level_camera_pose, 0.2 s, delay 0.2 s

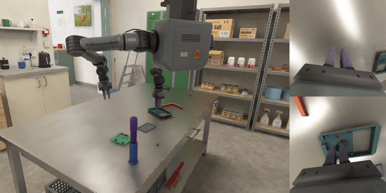R 117 502 1390, 0 100 0, 55 0 -84, 14. L -271 419 1322, 8 98 19, 94 -13 31, 20. Base. Camera 561, 1 29 96, 100 -3 0
R529626598500600500555500416014 L432605581508598519594487531020 B500500500

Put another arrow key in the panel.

R528627596500600500555500416011
